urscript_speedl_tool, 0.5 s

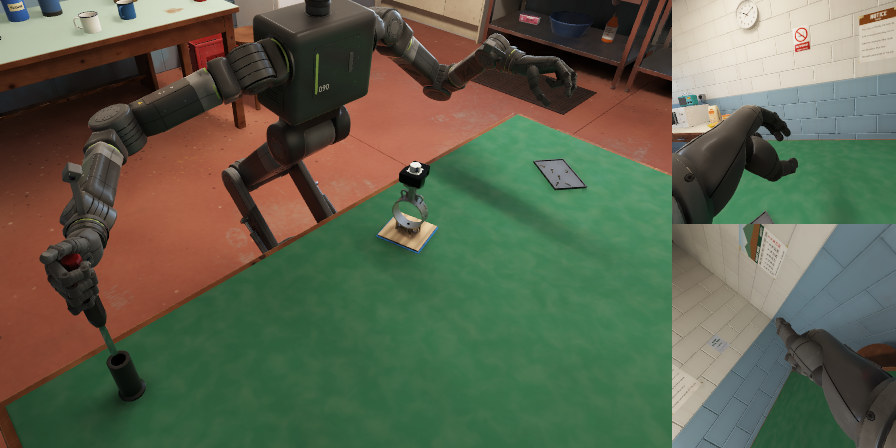R -324 511 490, 84 -8 -53, -54 -11 -84, 0, tips 65 95 80, 22 50 77, 5 45 75, -12 45 74, -30 51 76. L 548 547 1150, 29 60 -75, -75 63 21, 36, tips 15 -21 125, 24 -72 125, 6 -72 125, -10 -40 66, -21 -39 60. Base. Camera 835, 0 64 77, 100 0 0

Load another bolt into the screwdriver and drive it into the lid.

speedl(in_tool([0.032, 0.002, 0.003, 0.00, 0.00, 0.00]), a=5) # right
rq_move(255) # right
set_thumb([0.000, 0.000, 0.000]) # right
set_index([0.000, 0.000, 0.000]) # right
set_middle([0.000, 0.000, 0.000]) # right
set_ring([0.000, -0.001, -0.002]) # right
set_little([0.000, 0.000, 0.000]) # right
speedl(in_tool([0.000, 0.000, 0.000, 0.00, 0.00, 0.00]), a=5) # left
rq_move(161) # left
set_thumb([0.000, 0.000, 0.000]) # left
set_index([0.000, 0.000, 0.000]) # left
set_middle([0.000, 0.000, 0.000]) # left
set_ring([0.000, 0.000, 0.000]) # left
set_little([0.000, 0.000, 0.000]) # left
set_base([0.000, 0.000, 0.000])
